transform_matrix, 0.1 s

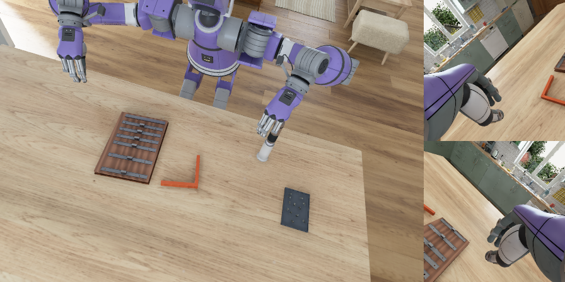R 487 -296 292, 16 6 -99, 93 33 17, 15, tips 15 32 125, 24 62 126, 6 62 125, -10 41 66. L 491 282 293, 16 -6 -98, -93 34 -17, 15, tips 15 -32 125, 24 -62 126, 7 -62 125, -10 -40 66. Base. Camera 1032 183 902, -59 -5 -81, -26 96 13
right matrix: -0.335 0.929 0.159 0.487 0.942 0.329 0.063 -0.296 0.006 0.171 -0.985 0.292; gripper: 0.015; thumb: 0.015 0.032 0.125; index: 0.024 0.062 0.126; middle: 0.006 0.062 0.125; ring: -0.010 0.041 0.066
left matrix: -0.341 -0.926 0.162 0.491 -0.940 0.335 -0.060 0.282 0.001 -0.173 -0.985 0.293; gripper: 0.015; thumb: 0.015 -0.032 0.125; index: 0.024 -0.062 0.126; middle: 0.007 -0.062 0.125; ring: -0.010 -0.040 0.066
base: 0.000 0.000 0.000

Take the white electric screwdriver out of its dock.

right matrix: -0.335 0.929 0.160 0.487 0.942 0.329 0.062 -0.295 0.005 0.171 -0.985 0.292; thumb: 0.015 0.031 0.124
left matrix: -0.341 -0.926 0.162 0.491 -0.940 0.335 -0.061 0.283 0.002 -0.174 -0.985 0.293; thumb: 0.015 -0.031 0.124; index: 0.024 -0.061 0.126
base: -0.009 0.016 0.000
